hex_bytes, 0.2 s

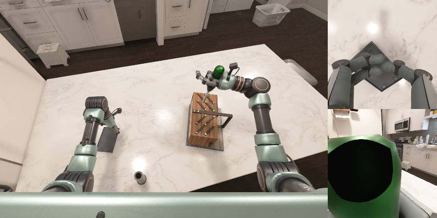R 136 406 448, -95 -5 31, 31 0 95, 0, tips 0 6 136, 12 -31 59, -12 -31 61. L -272 731 348, 6 100 -4, 66 -7 -75, 0, tips 0 5 128, 12 -5 130, -12 -5 130. Base. Head 0 56. Camera 785, 0 83 56, 100 0 0

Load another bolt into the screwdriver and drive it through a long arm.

95177297481C8827D6FFF8008008008008008008008008009E48E877569F93E828FFF800800800800800800800800800800800800800800
